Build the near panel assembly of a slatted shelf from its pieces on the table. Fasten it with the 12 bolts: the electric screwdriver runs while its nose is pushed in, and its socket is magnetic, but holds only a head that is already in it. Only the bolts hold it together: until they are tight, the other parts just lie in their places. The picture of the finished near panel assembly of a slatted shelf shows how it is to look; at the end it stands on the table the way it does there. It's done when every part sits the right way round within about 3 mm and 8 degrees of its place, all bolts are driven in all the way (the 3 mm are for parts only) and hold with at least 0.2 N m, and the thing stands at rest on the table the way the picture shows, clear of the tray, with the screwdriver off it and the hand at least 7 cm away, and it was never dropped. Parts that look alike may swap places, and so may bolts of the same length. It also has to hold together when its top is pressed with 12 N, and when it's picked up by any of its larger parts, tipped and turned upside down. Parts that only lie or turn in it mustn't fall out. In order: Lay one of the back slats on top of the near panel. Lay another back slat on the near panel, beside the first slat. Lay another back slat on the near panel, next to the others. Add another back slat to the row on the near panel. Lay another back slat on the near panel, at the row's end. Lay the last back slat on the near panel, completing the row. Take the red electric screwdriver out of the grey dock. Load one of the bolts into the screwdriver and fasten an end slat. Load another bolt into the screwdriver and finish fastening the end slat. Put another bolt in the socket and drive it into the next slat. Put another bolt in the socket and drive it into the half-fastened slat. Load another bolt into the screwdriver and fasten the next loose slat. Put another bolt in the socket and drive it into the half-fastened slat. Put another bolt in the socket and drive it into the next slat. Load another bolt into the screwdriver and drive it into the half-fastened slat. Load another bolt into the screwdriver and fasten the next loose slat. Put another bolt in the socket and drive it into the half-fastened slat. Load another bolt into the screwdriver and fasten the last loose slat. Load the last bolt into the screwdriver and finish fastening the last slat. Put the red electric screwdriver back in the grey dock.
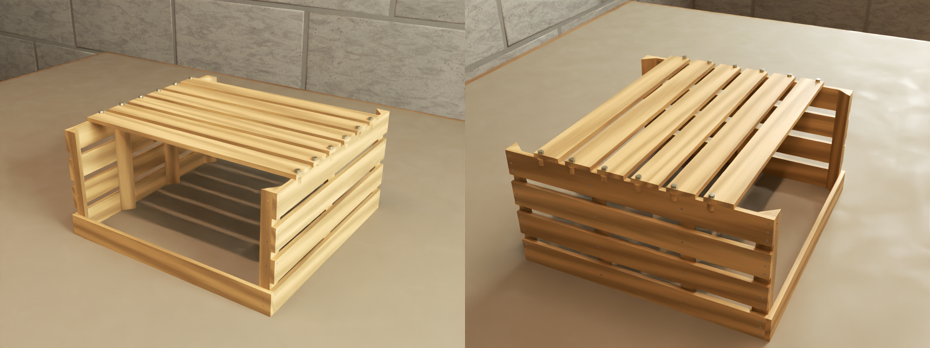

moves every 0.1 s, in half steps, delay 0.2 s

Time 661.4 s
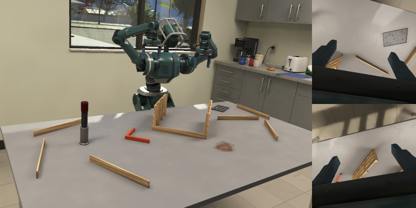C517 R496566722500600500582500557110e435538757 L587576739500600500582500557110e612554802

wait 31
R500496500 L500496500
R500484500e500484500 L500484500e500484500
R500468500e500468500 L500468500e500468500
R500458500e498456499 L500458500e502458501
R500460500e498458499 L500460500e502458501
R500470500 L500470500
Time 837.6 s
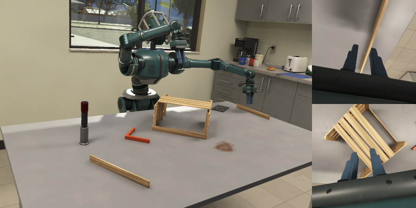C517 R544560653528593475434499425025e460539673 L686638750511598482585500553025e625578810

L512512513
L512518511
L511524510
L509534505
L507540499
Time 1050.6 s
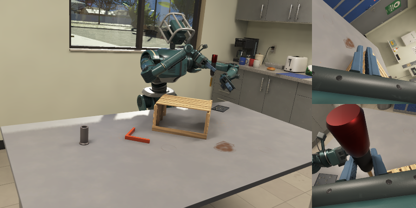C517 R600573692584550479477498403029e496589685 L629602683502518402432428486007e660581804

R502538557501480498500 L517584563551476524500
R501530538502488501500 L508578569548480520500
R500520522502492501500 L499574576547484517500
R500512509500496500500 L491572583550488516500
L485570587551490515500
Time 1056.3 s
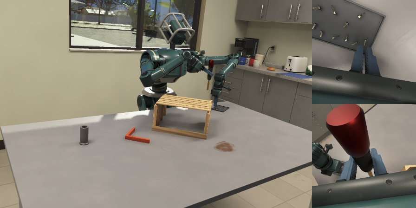C517 R600582706587549493492499400029e494595686 L623650752501600500461500408007e660566809

L500514500
L500510500
L500508500
L502508501
L502508501
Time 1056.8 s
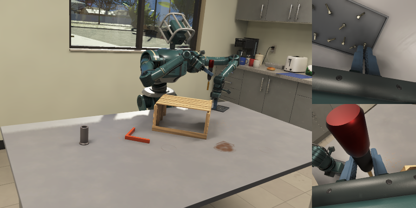C517 R600582706587549493492499400029e494595686 L623653752500600500461500408006e660567809

L502508501500500500500
L502508501500500500494
hold
hold
hold
hold
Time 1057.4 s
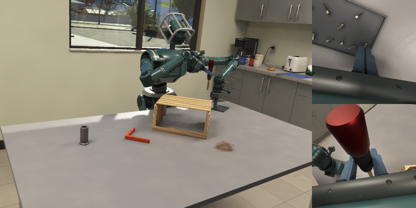C517 R600582706587549493492499400029e494595686 L623653751500600499461499408000e660568809

L500500500500500500500
hold
hold
hold
hold
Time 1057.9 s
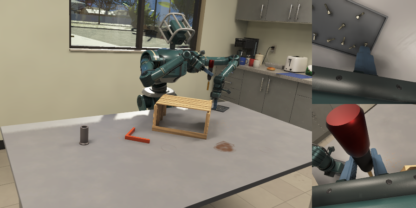C517 R600582706587549493492499400029e494595686 L623653752500600499461499408000e660568809

hold
L500502500
L501508503
L503510504502500501500
hold
L503510504
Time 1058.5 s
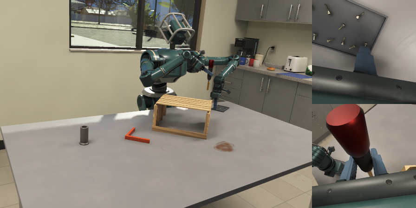C517 R600582706587549493492499400029e494595686 L623653752500600499461499408000e660568809

hold
L503510504
hold
hold
hold
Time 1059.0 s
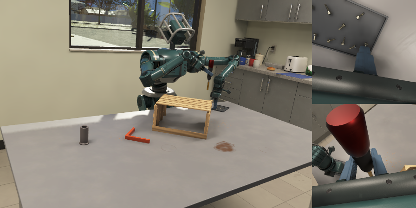C517 R600582706587549493492499400029e494595686 L623653752500600499461499408000e660568809

hold
hold
hold
hold
hold
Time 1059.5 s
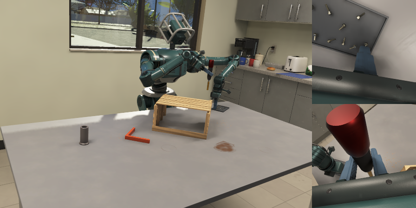C517 R600582706587549493492499400029e494595686 L623653752500600499461500408000e660568809

hold
hold
hold
hold
hold
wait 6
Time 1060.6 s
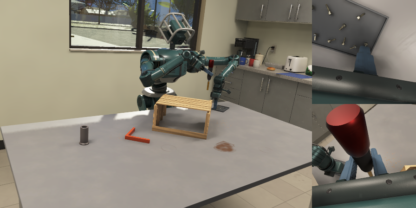C517 R600582706587549493492499400029e494595686 L623653752500600499461500408000e660568809

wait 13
L501510503500500500514
L501510503500500500509
hold
hold
hold
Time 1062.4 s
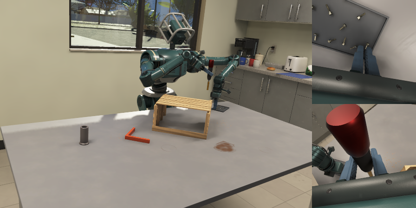C517 R600582706587549493492499400029e494595686 L623653752501600499461499408008e660568809

hold
L500506500502500501500
L500498500
L500490500502504501500
L504478502500510500500
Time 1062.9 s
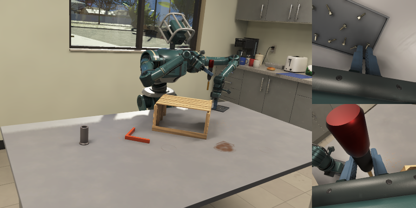C517 R600582706587549493492499400029e494595686 L623653752500600500461500408008e660568809

L508470506500518500500
L512468511500526500500
L520468514500532500500
L523470516500536500500
L524476519500536500500
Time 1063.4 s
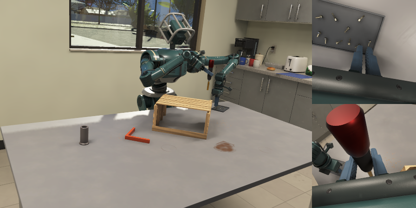C517 R600582706587549493493499400029e494595686 L626646754500600500444500417008e661565815

L526482520500538500500e502494537
L526490520500538500500
L524502519500536500500
L521510515500532500500
L517516511500526500500
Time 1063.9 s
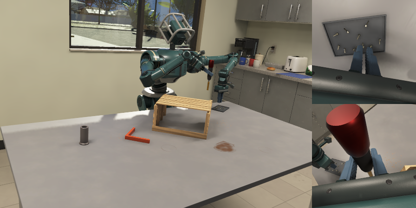C517 R600582706587549493492499400029e494595686 L633642759500600500419500441008e661565825

L510514507500520500500
L506510505500512500500
hold
hold
hold
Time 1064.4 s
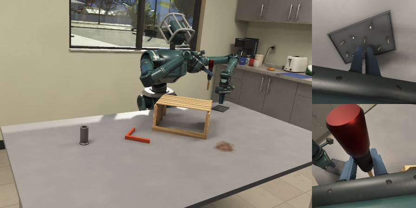C517 R600582706587549493492499400029e494595686 L635645761500600500411500454008e662567827

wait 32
L500504500500502500500
L501510498
L500520500
L498530499501500498500
L498532499e501504485
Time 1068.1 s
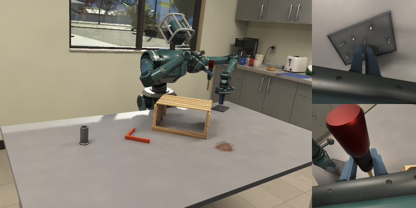C517 R600582706587549493492499400029e494595686 L636647761500600500411500455008e662568827

L498528499
L498520499
L500514500
L500508500
L500504500
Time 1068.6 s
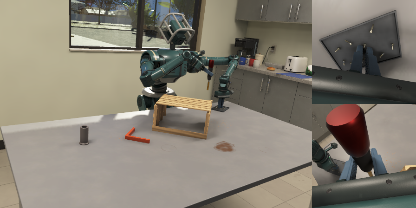C517 R600582706587549493492499400029e494595686 L635654761501600500411501455008e662569823

L500502500e502512505
hold
hold
L500504500
L500504500500500500492
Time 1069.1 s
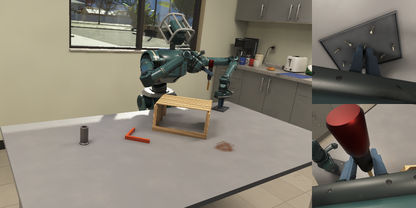C517 R600582706587549493492499400029e494595686 L635654761501600500411501455008e662571824

hold
hold
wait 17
L504500502
L504498502
L505490498
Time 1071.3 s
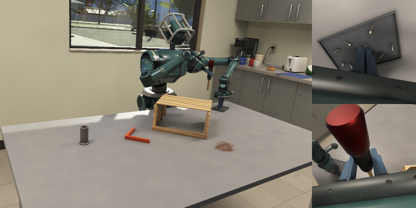C517 R600582706587549493492499400029e494595686 L635654761500600500411500455002e662571824

L507478495497498496500
L519464485492494489500
L532454476486492484500
L547446465480488477500
L554440456476486472500
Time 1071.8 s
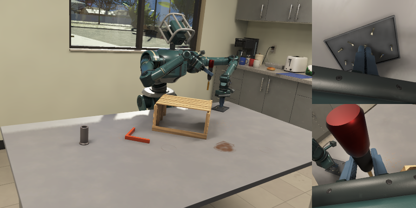C517 R600582706587549493492499400029e494595686 L638648759506600496412503452002e662569826

L555432449474486471500
L554428447472488472500
L551426448469490473500
L551428448467490477500
L550422447464492477500
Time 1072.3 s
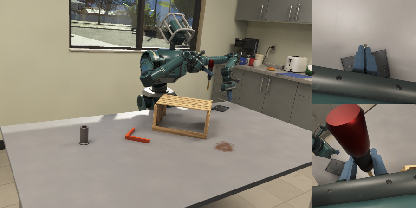C517 R600582706587549493492499400029e494595686 L652631746531592475420511441002e661564828

L546416445463494476500
L538410443462496478500e497484501
L531408444461498480500
L524412445460502482500
L519418445462504483500
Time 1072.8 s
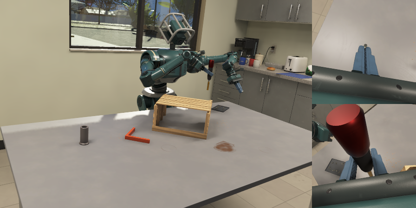C517 R600582706587549493492499400029e494595686 L664609732550571450426506433002e661561829

L512414446459506484500
L501408445456510484500
L491404446453518487500
L482404448453522487500e500504504
L470410453454526488500
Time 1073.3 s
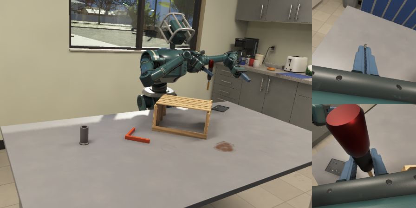C517 R600582706587549493492499400029e494595686 L667585717555539426422492438002e661562828

L455418457456532489500
L439432458457540492500
L423446461460548491500
L408464469466554492500
L398484480473558491500
